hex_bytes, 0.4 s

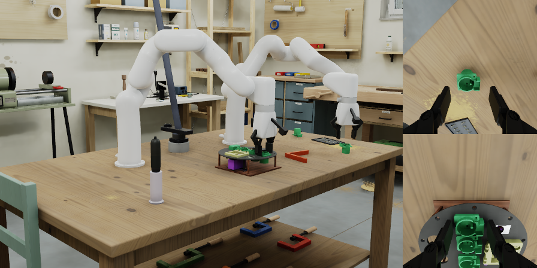R 249 405 1874, 0 100 -1, -72 -1 -70, 60. L 674 409 2207, -1 100 0, -99 -1 -13, 66. Camera 498, 0 18 98, 100 0 0

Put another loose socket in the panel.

80080080080080080067F7DF7E19288038017F340D
